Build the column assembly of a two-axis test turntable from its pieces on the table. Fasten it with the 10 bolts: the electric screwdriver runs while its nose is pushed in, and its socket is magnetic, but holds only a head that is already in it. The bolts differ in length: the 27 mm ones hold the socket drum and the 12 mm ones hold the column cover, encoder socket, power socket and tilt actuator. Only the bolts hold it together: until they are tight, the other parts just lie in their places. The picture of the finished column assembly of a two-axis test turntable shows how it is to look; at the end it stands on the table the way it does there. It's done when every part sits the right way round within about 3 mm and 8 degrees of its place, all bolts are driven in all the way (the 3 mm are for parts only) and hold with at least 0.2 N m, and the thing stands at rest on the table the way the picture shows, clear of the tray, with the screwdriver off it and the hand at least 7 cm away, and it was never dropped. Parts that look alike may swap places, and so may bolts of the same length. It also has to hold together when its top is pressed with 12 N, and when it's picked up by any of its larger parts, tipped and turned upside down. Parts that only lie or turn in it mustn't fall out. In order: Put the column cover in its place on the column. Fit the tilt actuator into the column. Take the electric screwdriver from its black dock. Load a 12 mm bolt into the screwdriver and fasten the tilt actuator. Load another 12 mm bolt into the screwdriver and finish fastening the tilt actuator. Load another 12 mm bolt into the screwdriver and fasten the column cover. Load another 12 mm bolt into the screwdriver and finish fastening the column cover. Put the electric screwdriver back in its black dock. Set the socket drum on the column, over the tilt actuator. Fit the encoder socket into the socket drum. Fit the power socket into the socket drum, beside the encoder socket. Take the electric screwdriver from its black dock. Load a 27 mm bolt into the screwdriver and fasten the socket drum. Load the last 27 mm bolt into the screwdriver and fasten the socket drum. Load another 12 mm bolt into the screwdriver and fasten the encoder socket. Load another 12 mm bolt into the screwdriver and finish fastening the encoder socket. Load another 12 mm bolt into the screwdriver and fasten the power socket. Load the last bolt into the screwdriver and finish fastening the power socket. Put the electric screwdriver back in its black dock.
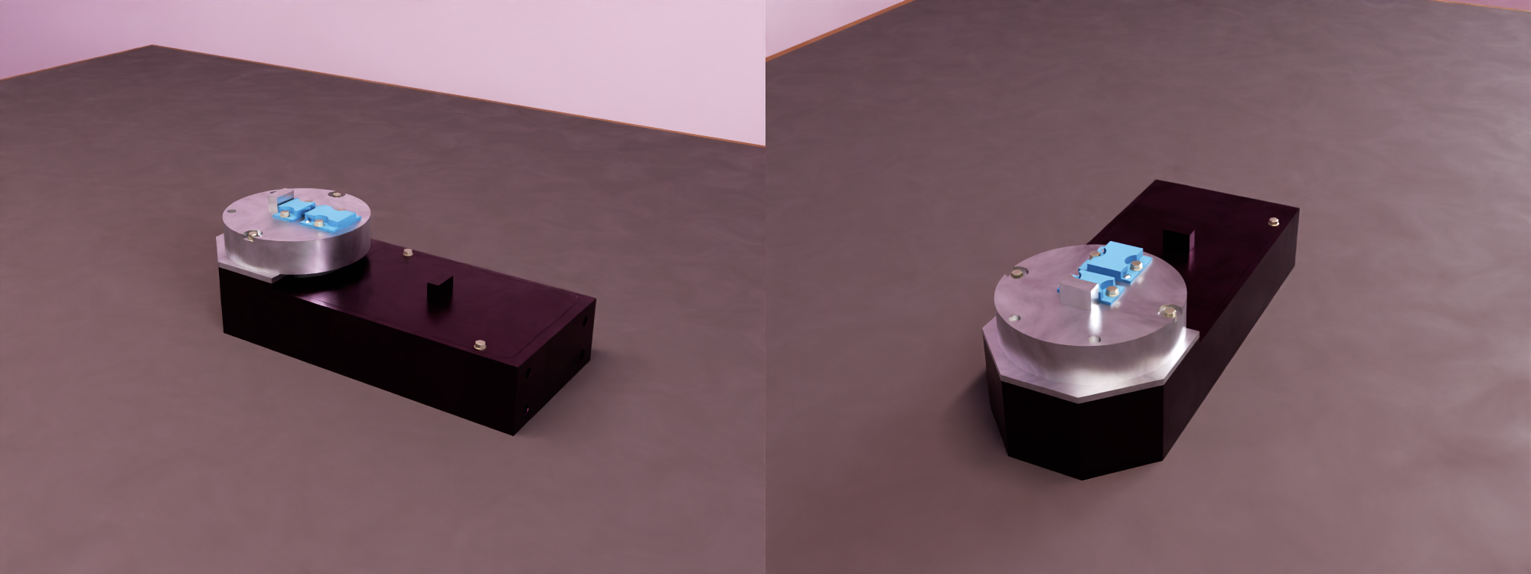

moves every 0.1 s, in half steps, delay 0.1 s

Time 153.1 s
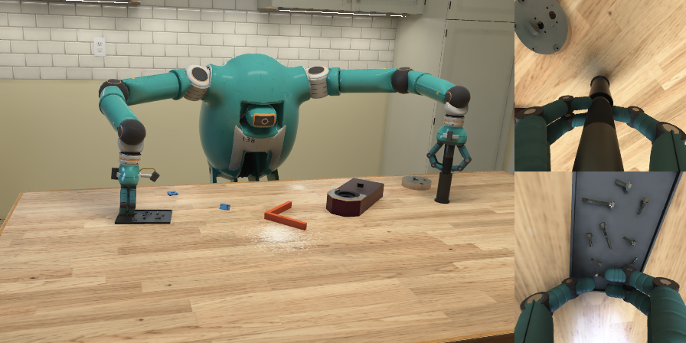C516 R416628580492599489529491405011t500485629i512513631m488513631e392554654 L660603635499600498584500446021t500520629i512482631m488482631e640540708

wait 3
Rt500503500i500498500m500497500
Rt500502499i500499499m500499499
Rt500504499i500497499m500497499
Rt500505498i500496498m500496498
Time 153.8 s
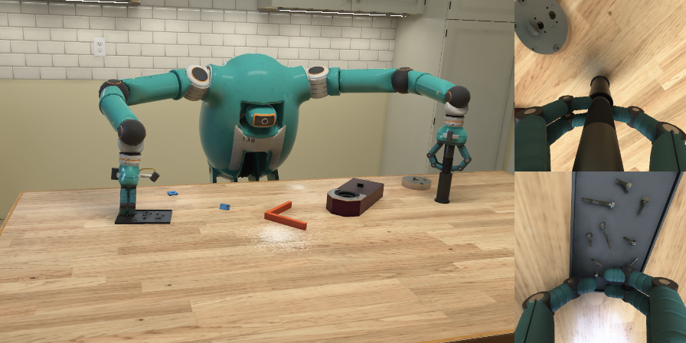C516 R416628580492599489529492405007t500487629i512512630m488512630e392555654 L660603635499600498584500446021t500520629i512482631m488482631e640540708

Rt500504498
Ri500497499m500497499
Rt500497502i500501502m500501502
Rm500502502
Rt500500502i500499501m500499501
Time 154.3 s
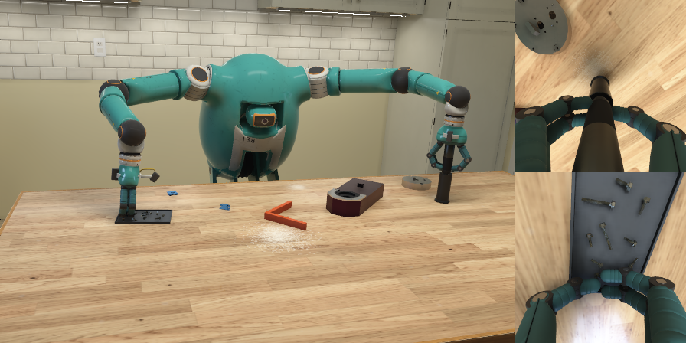C516 R416629580492599489529491405000t500491627i512509629m488508629e392555654 L660603635499600498584500446021t500520629i512482631m488482631e640540708

Rt500504501i500496500m500495500
R500502500i500495500
Rt500499500i500500501m500499500
Rt500502499i500499500m500499499
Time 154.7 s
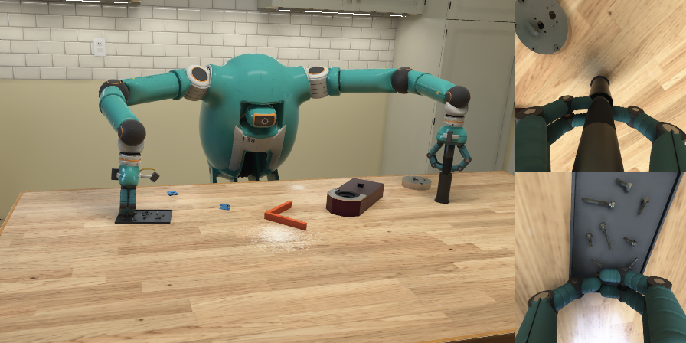C516 R416629580492599488529491405000t500492629i512506630m488506631e392555654 L660603635499600498584500446021t500520629i512482631m488482631e640540708

Rt500504498i500498499m500497499
Rt500506497i500497498m500496498
Rt500504498
Rt500501499i500498499m500499499
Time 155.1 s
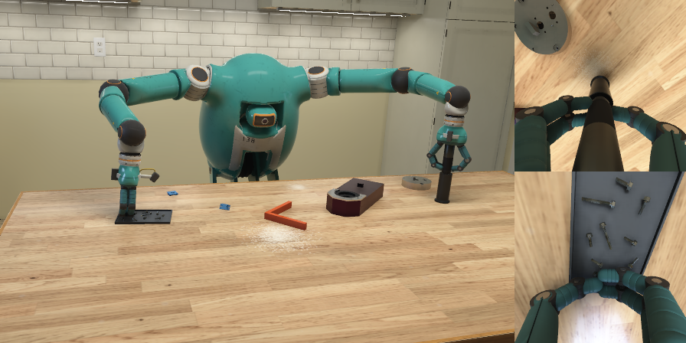C516 R416629580492599488529491405000t500495628i512505629m488504630e392555654 L660603635499600498584500446021t500520629i512482631m488482631e640540708

Ri500499500
hold
R502498500
R502496500m500499500
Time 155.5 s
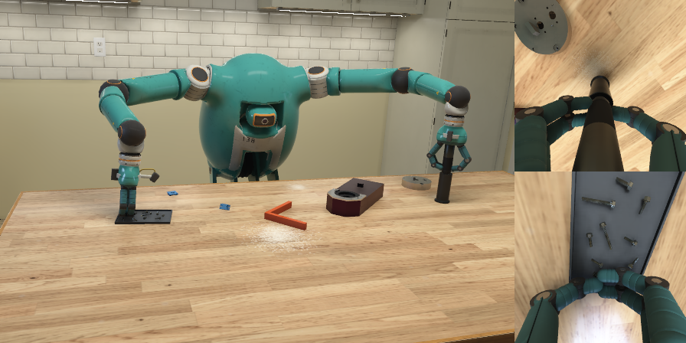C516 R416629580492599488529491405000t500495628i512505629m488504629e392555654 L660603635499600498584500446021t500520629i512482631m488482631e640540708

R500494498
R500492498
R500488500
R500488500t500501500
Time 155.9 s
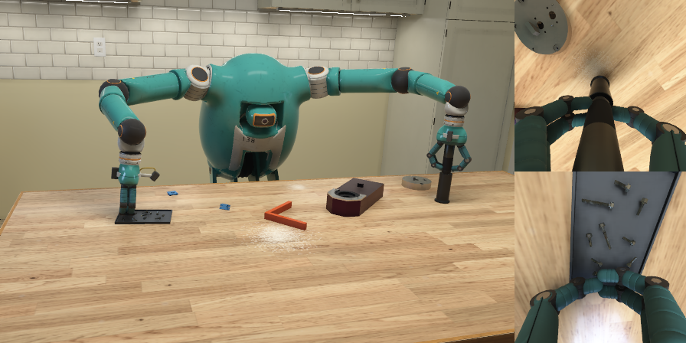C516 R416628580492599488529491405000t500495628i512505629m488504630e392554654 L660603635499600498584500446021t500520629i512482631m488482631e640540708

R500490500
hold
hold
hold
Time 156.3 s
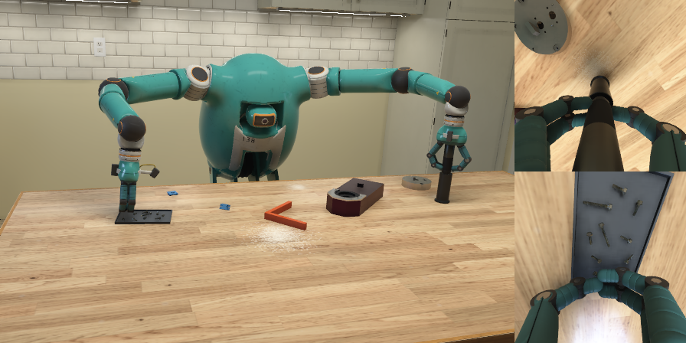C516 R416626580492599488529491405000t500495628i512505630m488504630e391553654 L660603635499600498584500446021t500520629i512482631m488482631e640540708

hold
hold
Ri500499500
hold
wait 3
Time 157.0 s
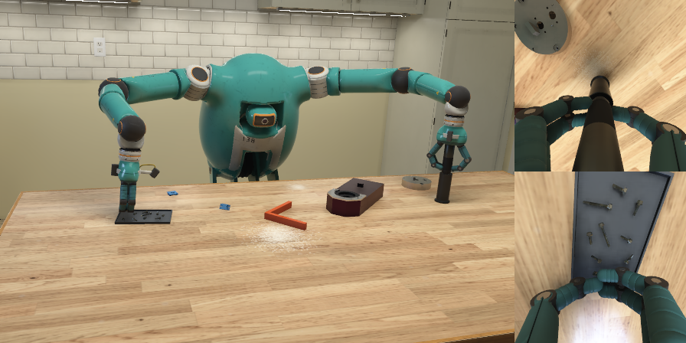C516 R416626580492599488529491405000t500495629i512505630m488504630e391553654 L660603635499600498584500446021t500520629i512482631m488482631e640540708

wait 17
Lt500487494
hold
hold
hold
hold
hold
hold
hold
hold
hold
R500496500 L502498498
R500486500 L502492498
R508476502500502498500 L502478500m500513493
R521468509501504494500 L502456500e498476500
R539468517502508490500 L500434500t500487493
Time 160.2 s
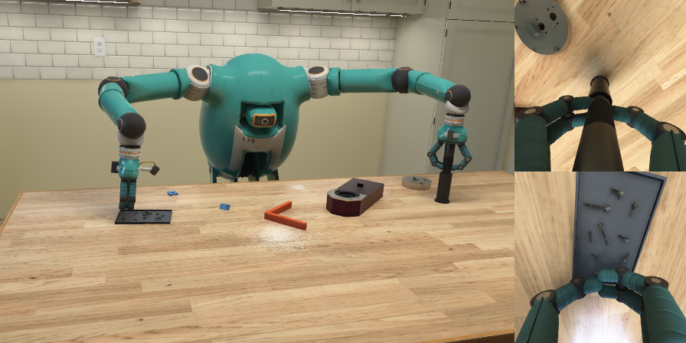C516 R416623580492599489528491404000t500495629i512505630m488504630e391552654 L660601635499600498584500446021t500520629i512482631m488483631e640539708

R560476525505512485500 L498420500
R579484533506514481500 L498414500
R586488537507518479500e500496498 L498414500500502502500
R590492540509520477500 L487424501499504506500
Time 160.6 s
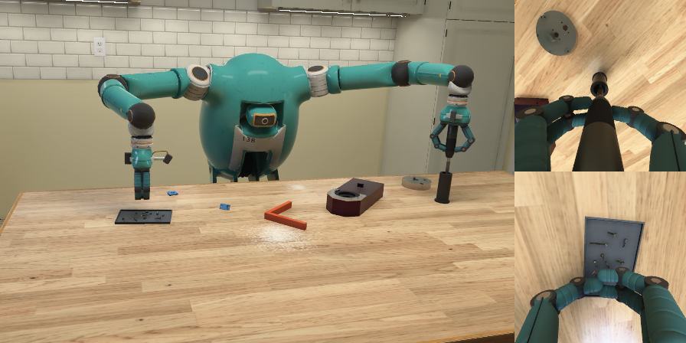C516 R429617585502600492520491402000t500495629i512505630m488504630e391551655 L660585635499600498584500446021t500520629i512482631m488483631e639533707

R592492540511518476500 L467446503497510512500
R592490540509518475500 L444472504494516519500
R592492540511518478500 L421498508490522528500
R590492538513516478500 L408512509489526534500
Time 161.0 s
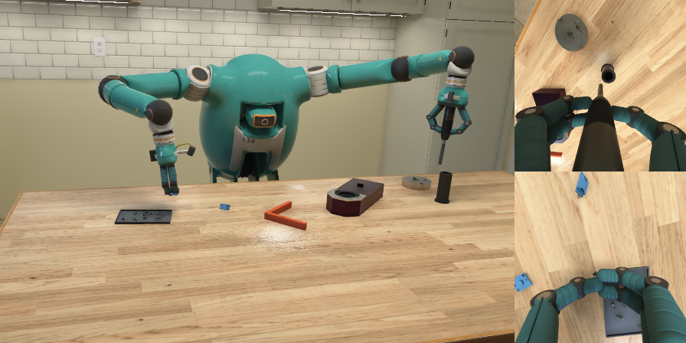C516 R450615594518598497504496400000t500495629i512504630m488504630e392552654 L653573635490599495580505440021t500520629i512482631m488483631e638530709

R590492538513516478500e513510488 L404518508486528538500e514508538
R590494538513518478500 L402520510482526537500
R592494538513518478500 L401520512480526537500
R592496540515516479500 L403522512480526537500
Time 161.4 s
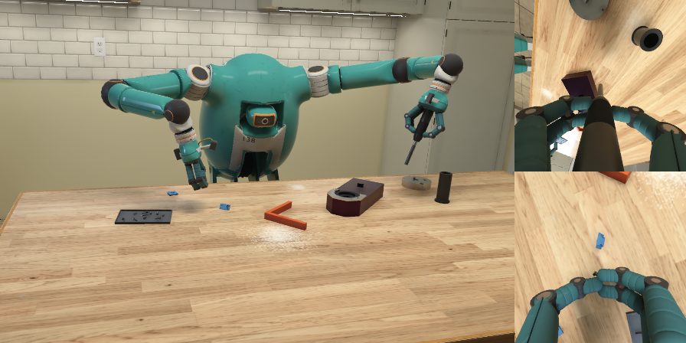C516 R471613603534594502490506401000t500495629i512504630m488504630e395554651 L631576637463592489563516424021t500520629i512482631m488483631e642532717

R590492538517516479500 L404520510478524536500
R590492538517516479500 L402520510474522535500
R590494540517516479500 L400520509472520537500
R588494539516516481500e528524482 L404520510472520535500
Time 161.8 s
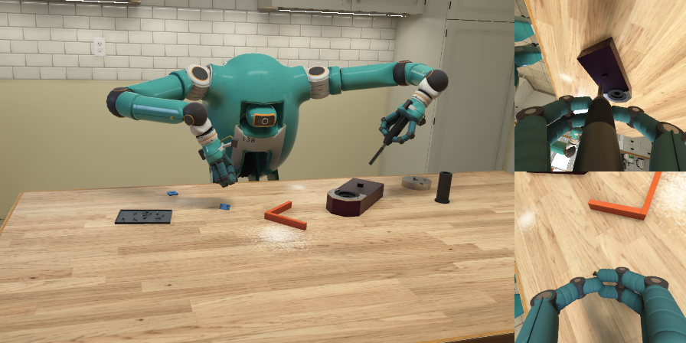C516 R492612612549587508480521404000t500495629i512504630m488504630e400561647 L609581639438577484543516411021t500520629i512482631m488483631e644535723

R590494538518514481500 L402522510472518535500e504518509
R592492536518514481500 L407522507473516531500
R592492536518514481500 L416522500476512526500
R592496540521512480500 L431524499484506517500
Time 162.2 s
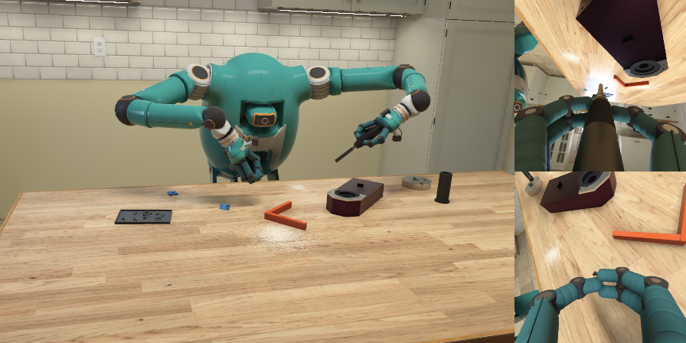C516 R512610620562578513473536411000t500495629i512504630m488504630e408566643 L587585641419555480527505404021t500520629i512482631m488483631e645539725

R592490538521512480500 L455514499492502509500
R590492538520512482500 L476508499497502503500
R586494537520512484500
R571496532517510485500
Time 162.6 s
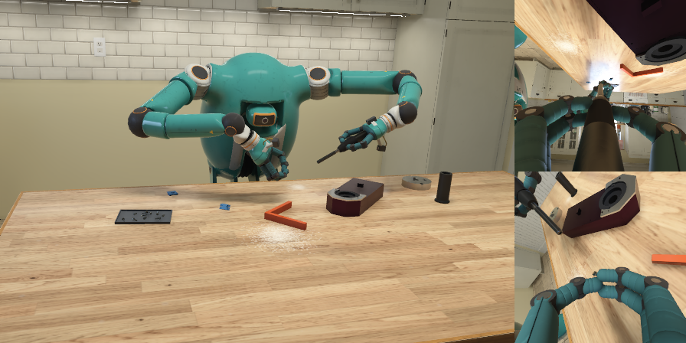C516 R533608629573566519472554421000t500495629i512504630m488504630e419575640 L576588641414546480523500403021t500520629i512482631m488483631e645544723

R550498523512506490500e528520492
R528500514508504493500 Le500494500
R511498506
hold
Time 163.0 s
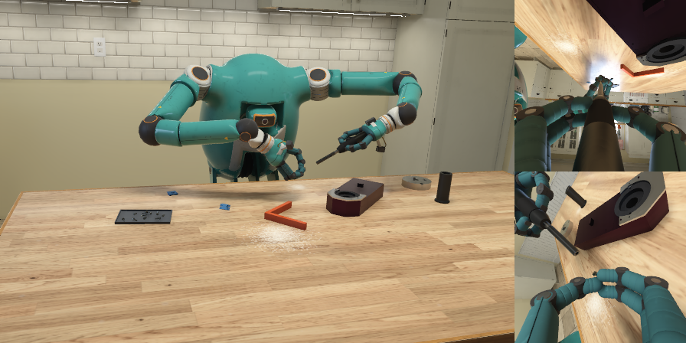C516 R545608635579558521472564428000t500495629i512504630m488504630e426580639 L576589641414546480523500403021t500520629i512482631m488483631e645544723

hold
hold
hold
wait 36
L498500500502498500500
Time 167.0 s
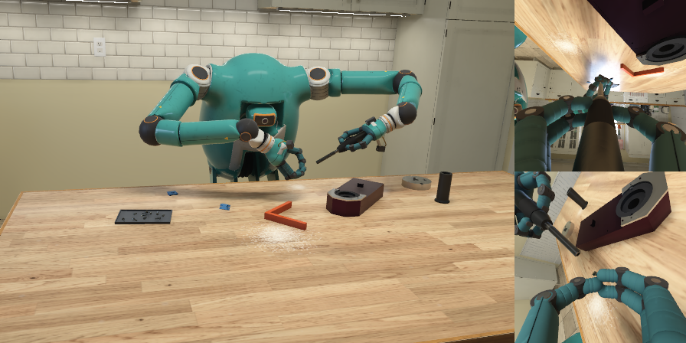C516 R545607635579557521472564428000t500495629i512504630m488504630e426580639 L576588641414546480523500403021t500520629i512482631m488483631e645544723

L494504499509494504500
L490506498519488508500
L484510499526484512500
L480512498528484512500
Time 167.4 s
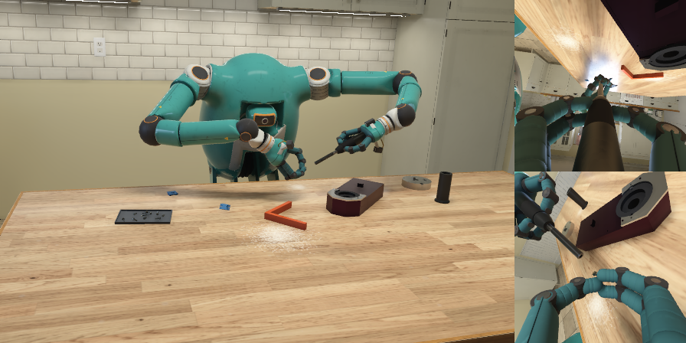C516 R545607635579557521472564428000t500495629i512504630m488504630e426580639 L574589640413545478529511405021t500520629i512482631m488483631e645544723

L480512498525486509500
L484510497519488508500
L488506497
L490504498502498500500
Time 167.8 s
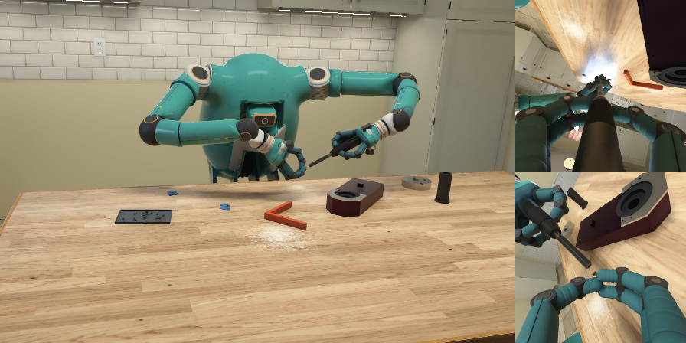C516 R545607635579557521472564428000t500495629i512504630m488504630e426580639 L570592640412542477537529411021t500520629i512482631m488483631e644546721

L492502498
L494500499
L498502500
L498500502
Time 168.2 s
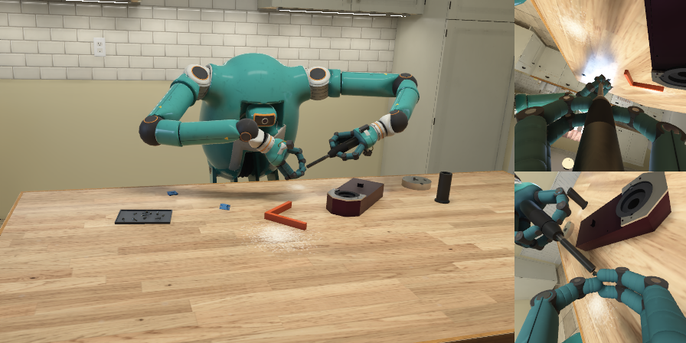C516 R545607635579557521472564428000t500495629i512504630m488504630e426580639 L569593639412542477537529412021t500520629i512482631m488483631e644547720

L498498500500500498500
R500498500 L496494499501500496500
L492490498502500492500
L490484498505500487500
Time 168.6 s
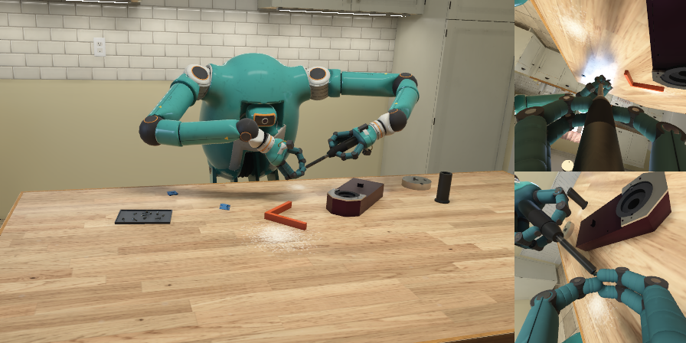C516 R545607635579557521472564428000t500495629i512504630m488504630e426580639 L568592639413544477538528412021t500520629i512482631m488483631e644546720

R500500500 L486480497507500477500
L482476496510498472500
L478474495515496468500
L478476495511498468500
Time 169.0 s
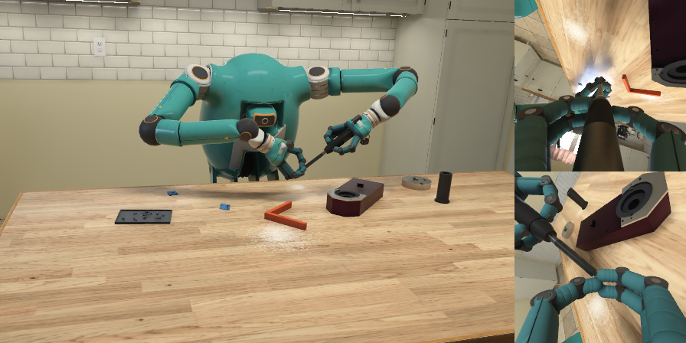C516 R545607635579557521472564428000t500495629i512504630m488504630e426580639 L565588639423560480543527414021t500520629i512482631m488483631e643540717

L481480494499510467500m500512494
L483484494496512471500
L485486495507496479500
L488490497511488486500
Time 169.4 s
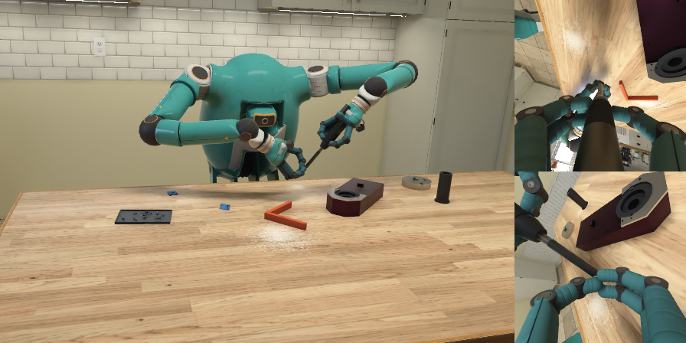C516 R545607635579557521472564428000t500495629i512505630m488504630e426580639 L561585637438576484545518413021t500520629i512482631m488483631e640534709

L496496499506496493500
L500498500498504500500
L502498500
L504492501
